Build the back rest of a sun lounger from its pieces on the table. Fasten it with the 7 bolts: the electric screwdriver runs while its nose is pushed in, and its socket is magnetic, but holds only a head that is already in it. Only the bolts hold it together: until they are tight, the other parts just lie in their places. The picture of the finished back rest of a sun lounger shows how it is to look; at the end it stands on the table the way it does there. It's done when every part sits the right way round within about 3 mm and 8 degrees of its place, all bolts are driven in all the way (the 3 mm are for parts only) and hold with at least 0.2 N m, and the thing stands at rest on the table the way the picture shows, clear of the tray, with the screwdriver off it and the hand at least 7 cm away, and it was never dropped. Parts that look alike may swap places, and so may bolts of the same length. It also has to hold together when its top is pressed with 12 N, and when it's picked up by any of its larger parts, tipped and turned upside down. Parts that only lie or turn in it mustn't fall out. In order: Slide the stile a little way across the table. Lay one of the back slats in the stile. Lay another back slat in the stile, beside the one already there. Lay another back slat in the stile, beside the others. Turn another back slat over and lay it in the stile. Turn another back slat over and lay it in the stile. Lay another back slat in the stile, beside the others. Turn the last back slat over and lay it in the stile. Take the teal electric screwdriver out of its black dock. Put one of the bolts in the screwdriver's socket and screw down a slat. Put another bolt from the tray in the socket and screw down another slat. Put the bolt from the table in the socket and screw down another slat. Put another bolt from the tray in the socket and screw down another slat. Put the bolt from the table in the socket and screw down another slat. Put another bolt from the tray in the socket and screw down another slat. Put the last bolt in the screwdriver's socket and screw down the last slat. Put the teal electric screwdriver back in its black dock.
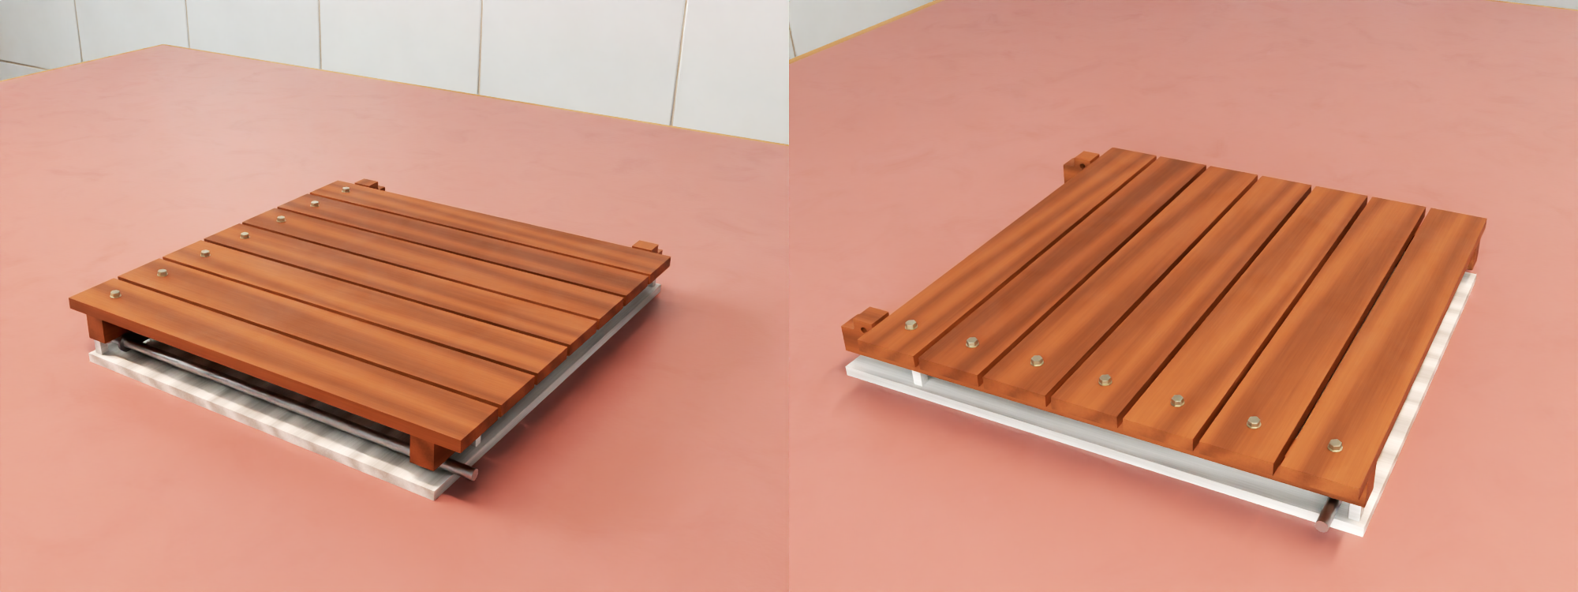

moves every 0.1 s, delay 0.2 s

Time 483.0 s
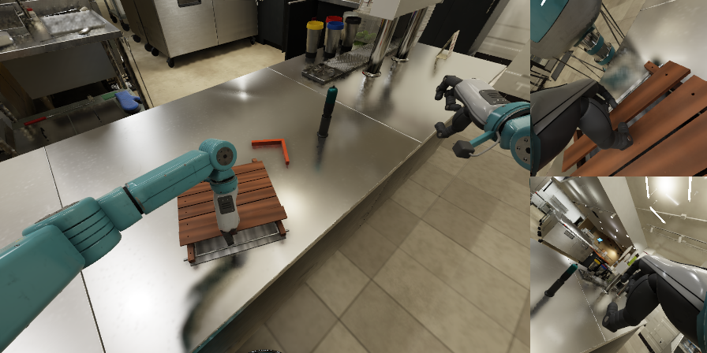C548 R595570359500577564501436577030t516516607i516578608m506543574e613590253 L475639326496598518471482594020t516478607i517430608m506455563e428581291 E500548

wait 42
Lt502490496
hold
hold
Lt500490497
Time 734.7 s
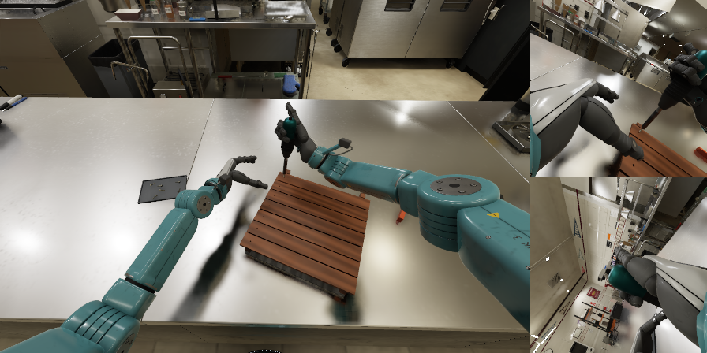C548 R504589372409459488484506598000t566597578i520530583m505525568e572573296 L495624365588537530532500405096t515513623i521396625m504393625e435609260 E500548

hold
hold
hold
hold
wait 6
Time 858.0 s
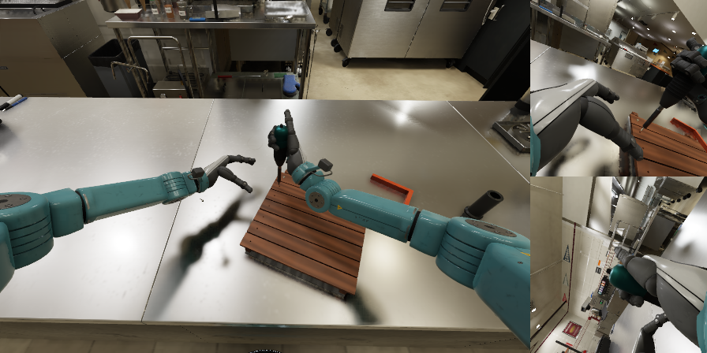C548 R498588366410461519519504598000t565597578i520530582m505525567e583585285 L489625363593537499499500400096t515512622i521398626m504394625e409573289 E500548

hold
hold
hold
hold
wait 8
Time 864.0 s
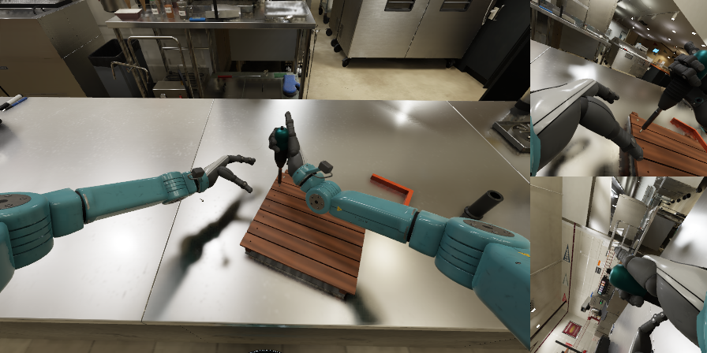C548 R499589366410461519519504598000t565597578i520530582m505525567e583585285 L489625363593537499499500400096t515512623i521398625m504394625e409573289 E500548

R500501500
hold
R500501500
hold
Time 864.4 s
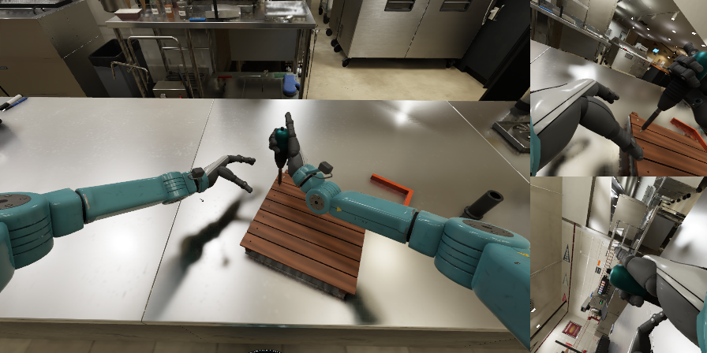C548 R499590366410461519519504598000t565597578i520530582m505525567e582586285 L489625363593537499499500400096t515512623i521398625m504394625e409573289 E500548

hold
R500500500
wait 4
Re498511491
hold
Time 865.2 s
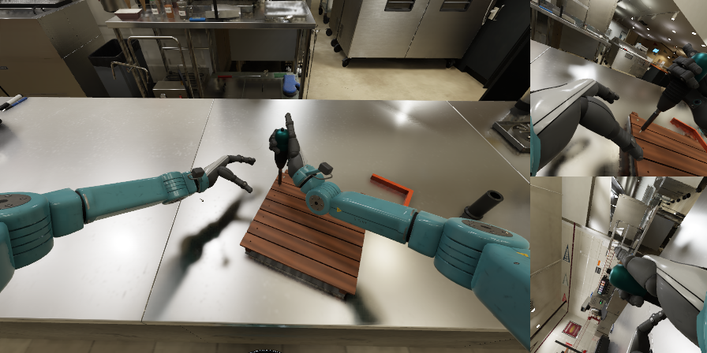C548 R499590366410461519519504598000t565597578i520530582m505525567e582586285 L489625363593537499499500400096t515512623i521397625m504394625e409573289 E500548

hold
Lt500494502i500501500m500504500
L502498500500500498500t500489502i500507500m500509500
R500500500 L504496500500500495500t500486501i500509500m500513500
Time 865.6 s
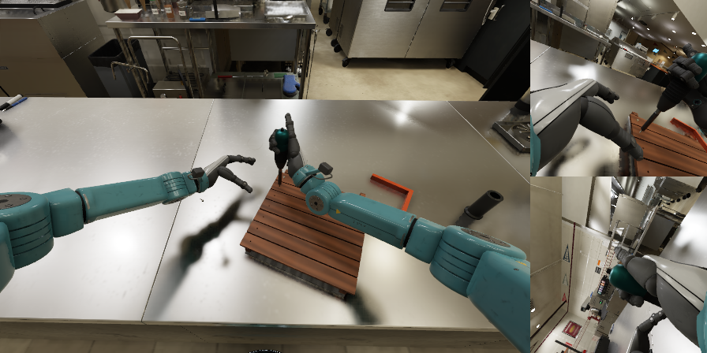C548 R499591366410462519519504598000t565597578i520530582m505525567e582589283 L489625363593537499499500400096t515512623i521397625m504394625e409573289 E500548

R499501500 L506492500500500490500i500508499m500513500
R499501500 L509488500500500486500i500509499m500513500
R499501500 L511485500500500484500t500495499i500510500m500506501
R500501500 L511484500499500484500t500496500i500505500m500505500
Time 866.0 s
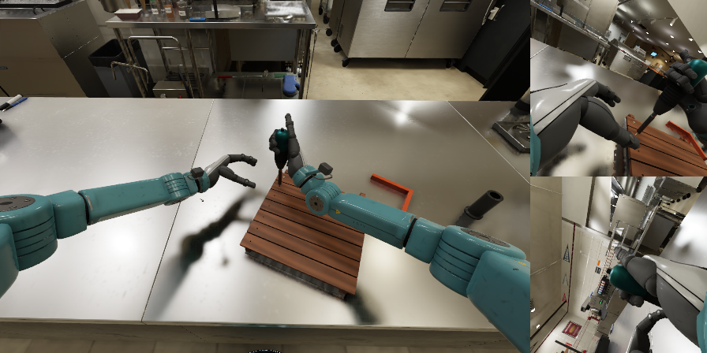C548 R499591366410461519519504598000t565597578i520530582m505525567e581589283 L490623363595532499499500400078t515499626i521407626m504405625e410575289 E500548

L512485500499500484500t500495500i500504500m500504500
R500500500 L514485499500500484500t500496500
L517488499500500487500t500496500
L519491499500500491500t500493500i500505500m500503500
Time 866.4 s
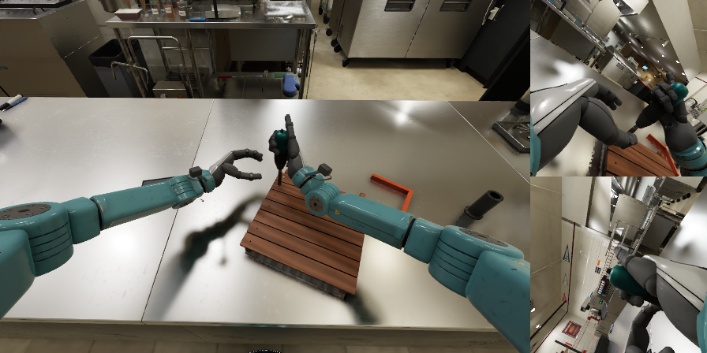C548 R499591366410462519519504598000t565597578i520530582m505525567e581589283 L496615364600507498498499400062t515493625i521416625m504416625e414579288 E500548

L520494500t501485499i500510499m500505499
L520498500t500501500i501499500m500499500
L517499500t500505500
L514499500t500499500i500502500m500502500
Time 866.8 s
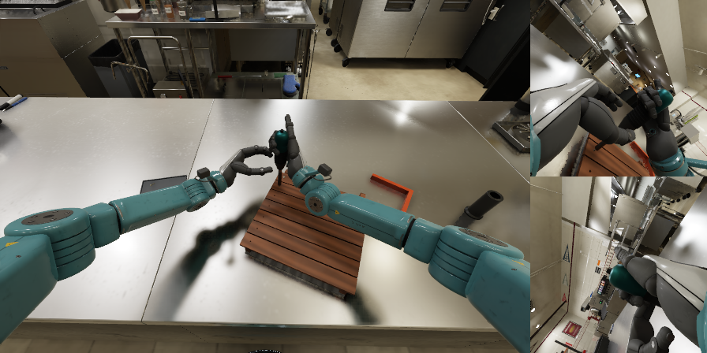C548 R499592366410462519519504598000t565597578i520530582m505525567e581589283 L504611363600493498498500400048t515484624i521422625m504420625e421583288 E500548

L510500500t500495500i500505500m500505500
L507500499
L503500499t500495500i500505500m500505500
L501500499m500505500
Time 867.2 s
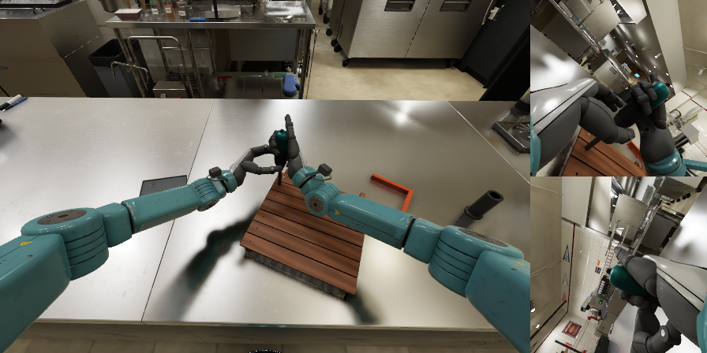C548 R499592366410462519519504598000t565597578i520530582m505525567e581589283 L510610363600493498498500400046t515483624i521423625m504421625e425584289 E500548

Lt500496500i500505500m500505500
Lt500496500i500504500m500505500
Lt500496500i500504500m500505500
Lt500501500i500499500m500505500
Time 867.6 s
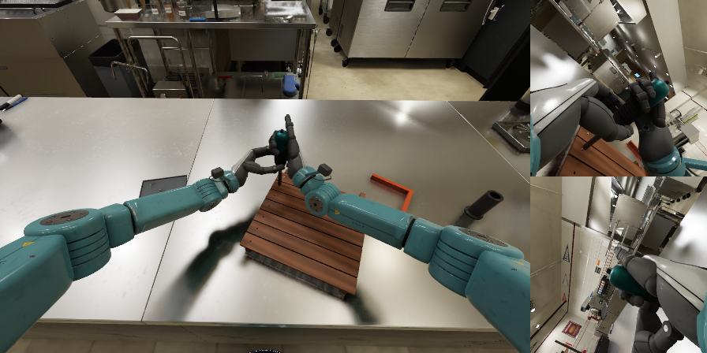C548 R499592366410462519519504598000t565597578i520530582m505525567e581589283 L511611363600493498498500400035t515479624i521429625m504428625e425584289 E500548

Lm500505500
Lt500498500i500502500m500499500
Lt501483496i500511498m500504498
Lt503469490i499520494m500509496
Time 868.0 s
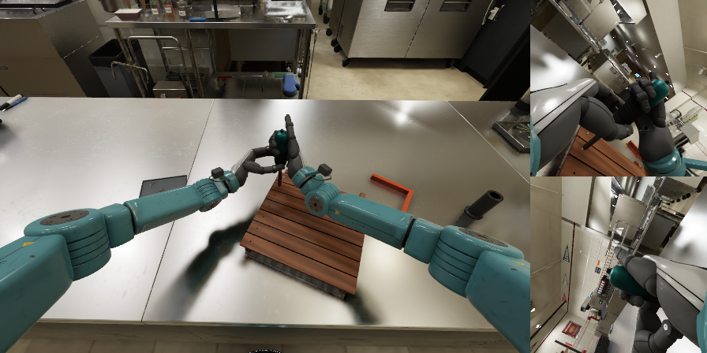C548 R499592366410462519519504598000t566597578i520530582m505525567e581589283 L511611363600493498498500400033t515478625i521429625m504432625e425584289 E500548

Lt504462484i499525491m501513495
Lt504464485
Lt504464485i499525491
hold
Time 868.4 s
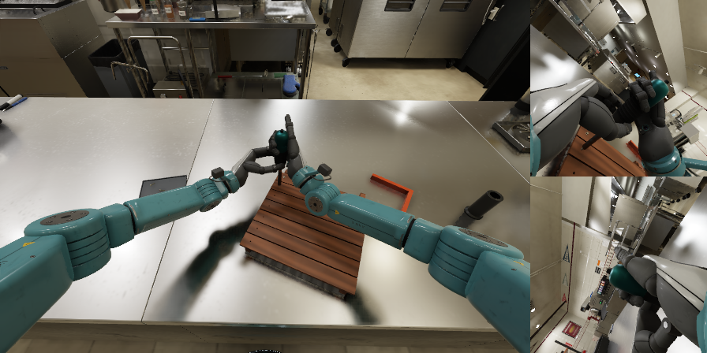C548 R499592366410462519519504598000t566597578i520530582m505525567e581589283 L511611363600493498498500400027t516474624i521431625m504433625e425584289 E500548

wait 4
R500500500
R500501500
R500503500 L499501500
hold
R500502500 L500500500
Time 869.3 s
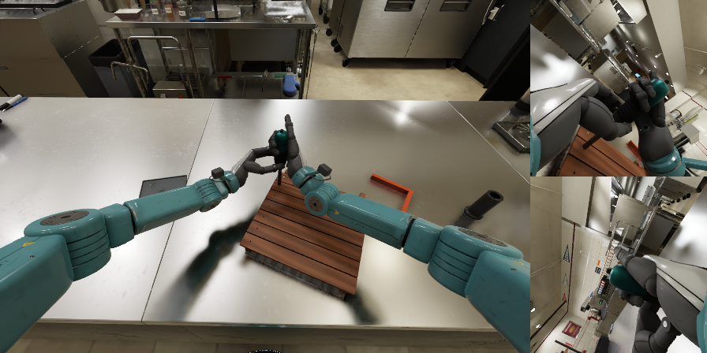C548 R498592366410462519519504598000t566597578i520530582m505525567e581589283 L511611363600493498498500400027t516474624i521431625m505433625e425584289 E500548

R500502500
R500503499 L500500500
hold
hold
R501503500
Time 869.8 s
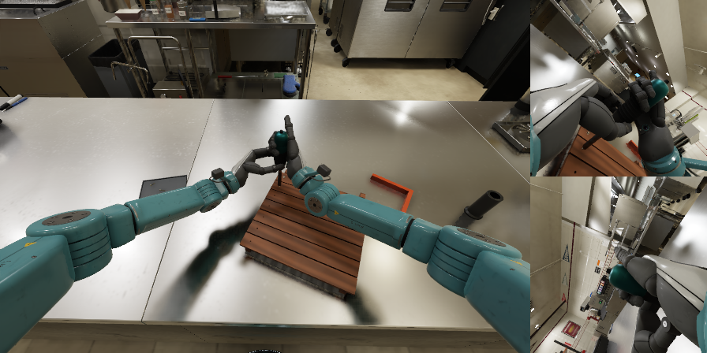C548 R498592366410462519519504598000t566597578i520530582m505525567e581589284 L511611363600493498498500400027t516474624i521431625m505433625e426584289 E500548

hold
L500501500
hold
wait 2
R500503500
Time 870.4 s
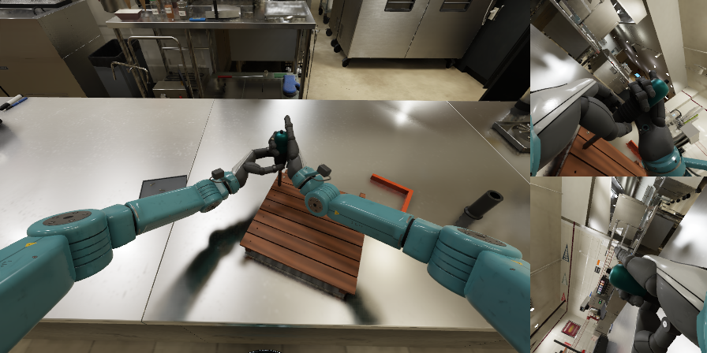C548 R498593366409462519519504598000t566597578i520530582m505525567e581589284 L511611363600493498498500400027t516474624i521431625m505433625e426584289 E500548

L499501500
Li499526491
L500501500
hold
L500501500
hold
L500501500
R501503499
L500502500
hold
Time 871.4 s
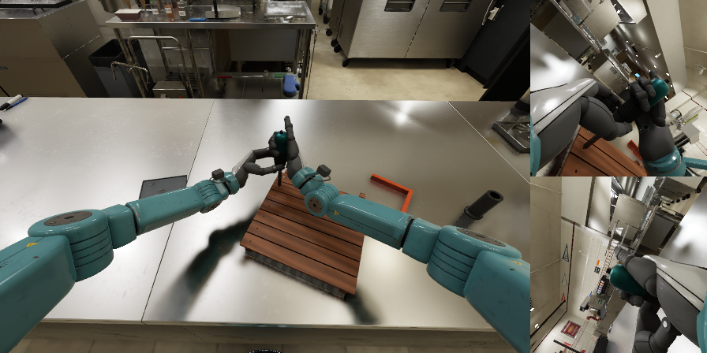C548 R498593367409462520519504598000t566597578i520530582m505525567e580589284 L511612363600493498498500400027t516474624i522431625m505433625e426584289 E500548

L499501501
hold
R500503500
hold
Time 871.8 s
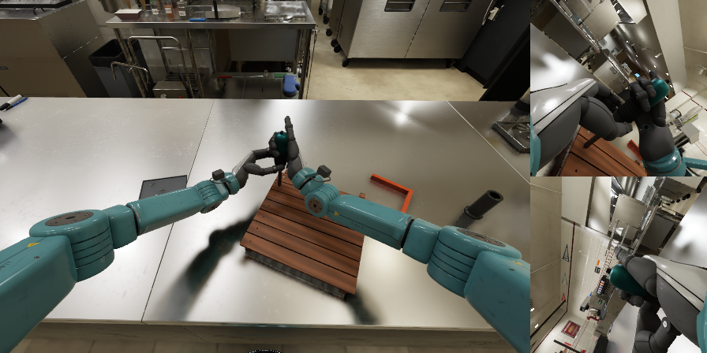C548 R499593366410462519519504598000t566596578i520530583m505525567e580589284 L511612363600493498498500400027t516474624i522431625m505433625e427584289 E500548

hold
hold
hold
hold
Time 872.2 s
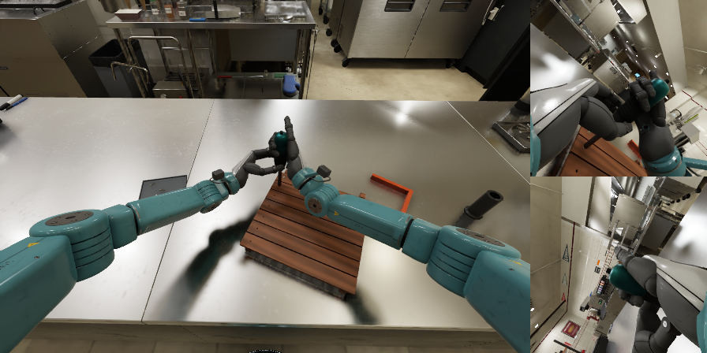C548 R498593366409462519519504598000t566596578i520530583m505525567e580589284 L511612363600493498498500400027t516474624i522431625m505433625e427584289 E500548

R500503500 L500501500
hold
Li498526490
Lm500512496
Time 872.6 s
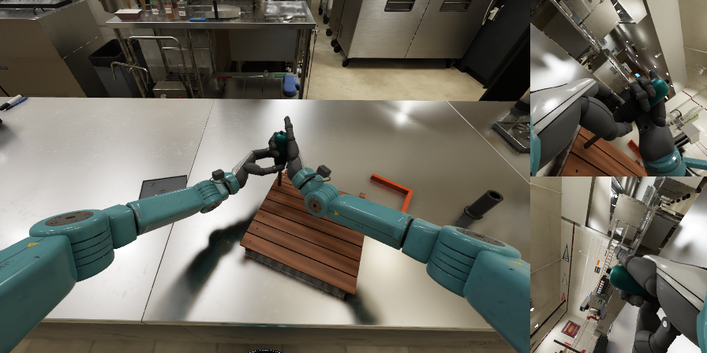C548 R498593367409462519519504598000t566596578i520530582m505525567e580589284 L511612363600493498498500400027t516474624i522431625m505433625e427584289 E500548

L500501500
hold
R501503500
hold
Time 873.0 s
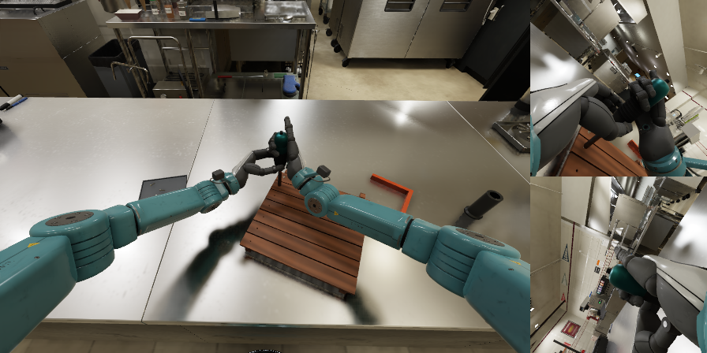C548 R498593367409462520519504598000t566596578i520530582m505525567e580589284 L511612363600493498498500400027t517474624i523431625m505433625e427584289 E500548

R500503499
L499501500
hold
hold
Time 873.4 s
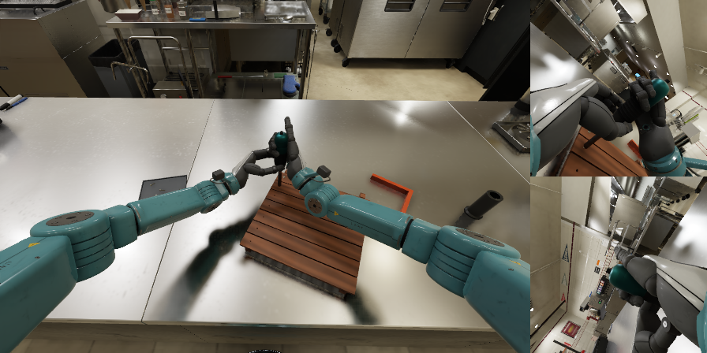C548 R498593366410462520519504598000t566596578i520530582m505525567e580589284 L511612363600493498498500400027t517474624i523431625m505433625e427584289 E500548

hold
hold
hold
R500503500 L500501501
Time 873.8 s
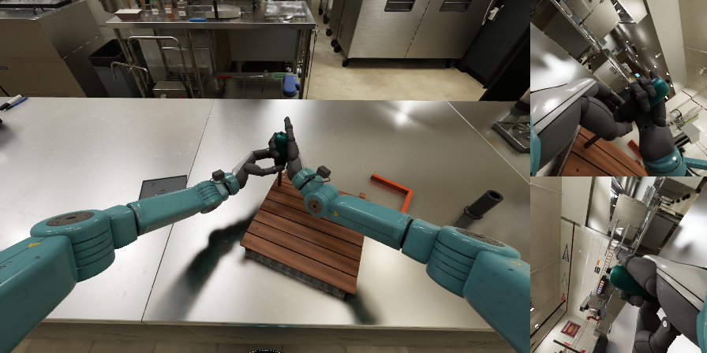C548 R498593366409462520519504598000t566596578i520530582m505525567e580589284 L511613363600493498498500400027t517474624i523431625m505433625e427585289 E500548

hold
hold
Lm500511496
L499501500
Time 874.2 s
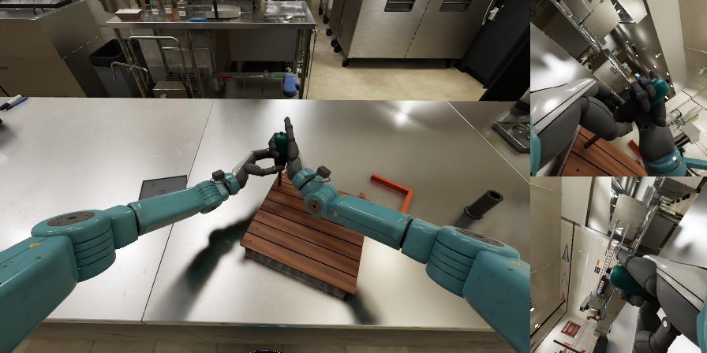C548 R498594366409462519519504598000t566596578i520530582m505525567e580589284 L511613363600493498498500400026t517474624i523431625m505434625e427585289 E500548

hold
hold
hold
hold
